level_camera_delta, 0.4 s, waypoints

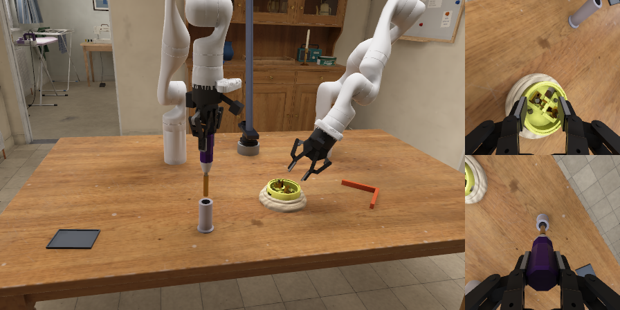R -54 303 808, 0 100 0, -45 0 -89, 32. L 232 448 952, -54 82 -20, -80 -43 43, 43. Camera 578, 2 39 92, 100 -4 0

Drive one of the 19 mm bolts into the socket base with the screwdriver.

R519499511500491500490 L509498498480538524509
